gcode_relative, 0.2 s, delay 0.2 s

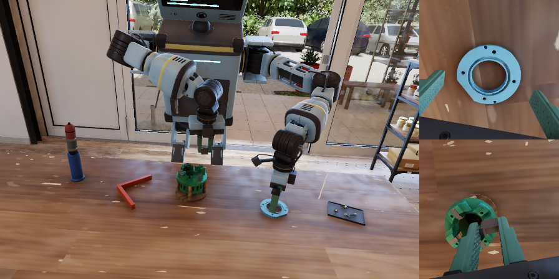R 455 47 172, -18 -2 -98, -18 98 1, 24. L 544 296 48, -1 0 -100, -94 35 1, 110. Base. Camera 1282 64 609, -90 0 -44, -3 100 5

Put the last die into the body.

T1 G91 G1 X1.3 Y-2.1 Z-15.1 A-0.3 B0.7 C7.3 S0.0
